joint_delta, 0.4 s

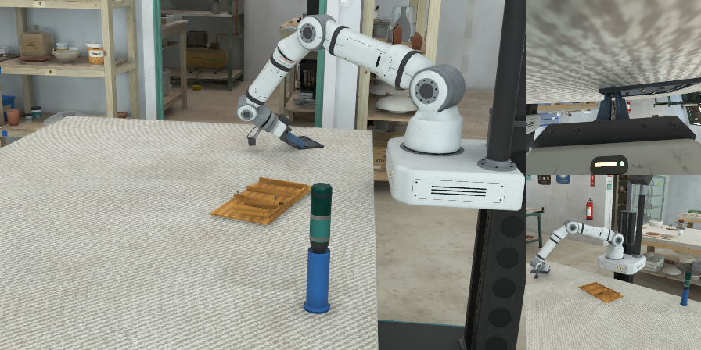R joints 33 68 72 -43 82 -32, 435 -426 778, -76 -31 -57, 38 -93 0, 7. Torso joints 480. Base. Camera 301 1738 1335, 11 -95 -30, -99 -12 1

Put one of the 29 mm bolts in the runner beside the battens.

R499495503501501499493 B500500500
